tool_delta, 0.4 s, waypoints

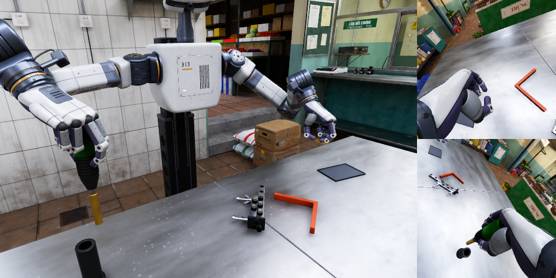R -234 186 423, 2 100 5, 96 0 -27, 28, tips 16 27 124, 24 69 125, 6 71 125, -10 43 56, -22 42 51. L 353 305 768, -17 97 -20, -76 0 65, 4, tips 18 -33 106, 18 -61 108, 6 -43 74, -10 -40 66, -21 -39 59. Camera 474, -1 35 94, 100 2 0

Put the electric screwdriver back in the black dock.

R473477526500499506485t501524492i498490498m499488496r499499500l500500500 L455474497500500500499t500499499i500500500m500500500r500500500l500500499
